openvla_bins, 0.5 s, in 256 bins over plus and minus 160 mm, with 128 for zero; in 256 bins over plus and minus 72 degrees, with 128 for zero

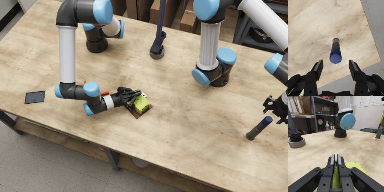R -41 -16 1304, 90 -31 31, 43 77 -48, 6. L 584 89 1047, 1 50 86, 65 66 -39, 62. Camera 1221, -1 -51 -86

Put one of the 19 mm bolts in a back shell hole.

129 130 132 130 126 129 5 128 128 128 128 128 128 185
